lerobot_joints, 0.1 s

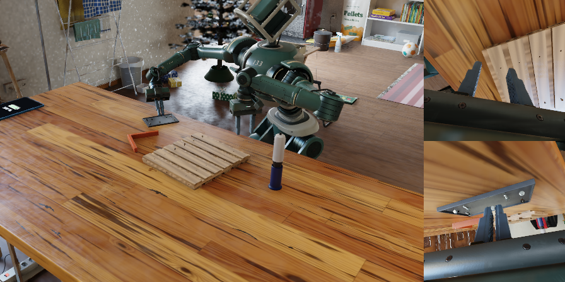R joints 74 64 -87 96 -50 55 -72, 471 -199 789, 7 76 -64, -100 10 1, 6. L joints 126 81 -108 137 -74 98 -41, 287 298 893, -2 0 -100, 99 -12 -2, 42. Torso joints 245. Base. Camera 965 1601 1592, -34 -82 -45, -93 38 2
{"right_j1.pos": 74.0, "right_j2.pos": 64.4, "right_j3.pos": -86.8, "right_j4.pos": 96.3, "right_j5.pos": -50.2, "right_j6.pos": 54.7, "right_j7.pos": -71.8, "right_grip.pos": 5, "left_j1.pos": 125.7, "left_j2.pos": 81.1, "left_j3.pos": -108.2, "left_j4.pos": 136.8, "left_j5.pos": -73.6, "left_j6.pos": 98.4, "left_j7.pos": -41.2, "left_grip.pos": 38, "t1.pos": 245.4, "forward.pos": 0.0, "left.pos": 0.0, "turn_left.pos": 0.0}

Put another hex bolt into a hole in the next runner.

{"right_j1.pos": 81.5, "right_j2.pos": 62.7, "right_j3.pos": -90.2, "right_j4.pos": 98.7, "right_j5.pos": -51.5, "right_j6.pos": 54.3, "right_j7.pos": -72.4, "right_grip.pos": 0, "left_j1.pos": 126.4, "left_j2.pos": 80.9, "left_j3.pos": -107.6, "left_j4.pos": 136.5, "left_j5.pos": -72.8, "left_j6.pos": 99.1, "left_j7.pos": -41.0, "left_grip.pos": 38, "t1.pos": 239.6, "forward.pos": 0.2, "left.pos": 0.0, "turn_left.pos": 0.0}
